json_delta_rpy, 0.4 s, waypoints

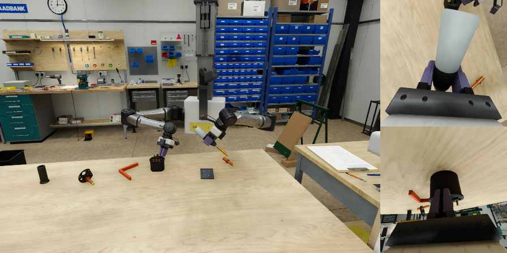R 453 -211 80, 45 -20 -87, 39 92 -1, 4. L 574 92 243, -10 -57 -82, -98 18 0, 37. Base. Camera 1669 212 689, -93 -19 -32, -19 98 -1

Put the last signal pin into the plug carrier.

{"right": {"position": {"x": 0.1, "y": 0.0, "z": 0.1}, "rotation": {"roll": 0.6, "pitch": -0.2, "yaw": 0.1}, "grip": 0.21}, "left": {"position": {"x": 0.1, "y": 0.4, "z": 1.7}, "rotation": {"roll": -0.1, "pitch": 0.0, "yaw": 0.0}, "grip": 0.00}, "base": {"forward": 0.3, "left": 0.2, "turn_left": 0.0}}
